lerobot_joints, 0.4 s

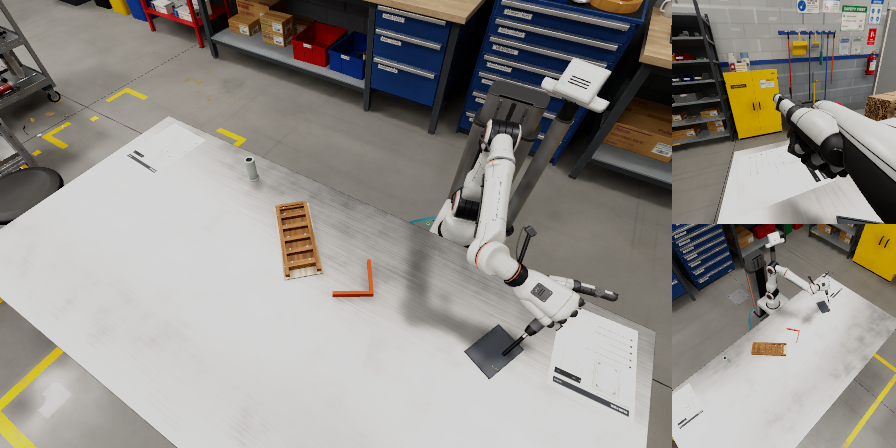R joints -14 0 105 45 88 -81, 430 365 924, -46 56 -69, 53 79 30, 0, tips 92 136 114, 31 54 86, 7 51 76, -17 52 68, -40 54 86. Torso joints 179. Base. Camera 1151 50 1847, -54 -32 -78, -51 86 0
{"j1.pos": -14.2, "j2.pos": -0.1, "j3.pos": 105.4, "j4.pos": 45.4, "j5.pos": 88.0, "j6.pos": -80.9, "grip.pos": 0, "thumb_x.pos": 91.8, "thumb_y.pos": 135.9, "thumb_z.pos": 113.7, "index_x.pos": 31.3, "index_y.pos": 53.9, "index_z.pos": 85.5, "middle_x.pos": 7.4, "middle_y.pos": 51.1, "middle_z.pos": 76.4, "ring_x.pos": -16.9, "ring_y.pos": 52.4, "ring_z.pos": 67.6, "little_x.pos": -39.5, "little_y.pos": 54.0, "little_z.pos": 85.6, "t1.pos": 178.8, "forward.pos": 0.0, "left.pos": 0.0, "turn_left.pos": 0.0}

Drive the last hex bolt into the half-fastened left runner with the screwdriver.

{"j1.pos": -12.1, "j2.pos": 2.6, "j3.pos": 104.9, "j4.pos": 57.2, "j5.pos": 86.8, "j6.pos": -73.7, "grip.pos": 0, "thumb_x.pos": 91.3, "thumb_y.pos": 136.2, "thumb_z.pos": 113.6, "index_x.pos": 31.3, "index_y.pos": 56.7, "index_z.pos": 83.3, "middle_x.pos": 7.8, "middle_y.pos": 54.2, "middle_z.pos": 78.1, "ring_x.pos": -17.2, "ring_y.pos": 52.9, "ring_z.pos": 66.7, "little_x.pos": -39.4, "little_y.pos": 55.7, "little_z.pos": 84.0, "t1.pos": 178.9, "forward.pos": 0.1, "left.pos": 0.0, "turn_left.pos": 0.0}
